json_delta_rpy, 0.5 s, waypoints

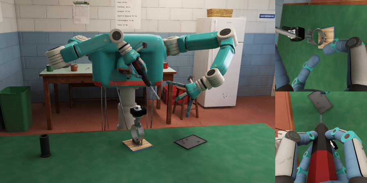R 374 55 353, 7 56 -82, 68 -63 -37, 21, tips 0 -17 123, 18 0 123, 0 17 123, -16 0 123. L 381 223 223, -26 -77 -58, -87 45 -21, 13, tips 0 13 111, 96 0 109, 0 -13 111, -95 0 110. Base. Camera 1522 -62 587, -96 8 -27, 8 100 1

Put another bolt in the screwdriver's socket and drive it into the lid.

{"right": {"position": {"x": 14.1, "y": -29.8, "z": 15.9}, "rotation": {"roll": -19.8, "pitch": 2.5, "yaw": -0.4}, "grip": 0.05, "thumb": {"thumb_x": 0.0, "thumb_y": 21.0, "thumb_z": -12.0}, "index": {"index_x": -31.0, "index_y": -5.0, "index_z": -22.0}, "middle": {"middle_x": 0.0, "middle_y": -29.9, "middle_z": -20.0}, "ring": {"ring_x": 30.1, "ring_y": -5.0, "ring_z": -20.6}}, "left": {"position": {"x": 3.7, "y": 20.5, "z": -26.1}, "rotation": {"roll": 2.3, "pitch": -10.1, "yaw": -19.9}, "grip": 0.12, "thumb": {"thumb_x": 0.0, "thumb_y": 1.0, "thumb_z": 0.0}, "index": {"index_x": 0.3, "index_y": 0.0, "index_z": -0.3}, "middle": {"middle_x": 0.0, "middle_y": -1.8, "middle_z": 0.1}, "ring": {"ring_x": -1.6, "ring_y": 0.0, "ring_z": -0.9}}, "base": {"forward": 0.1, "left": 0.0, "turn_left": 0.0}}
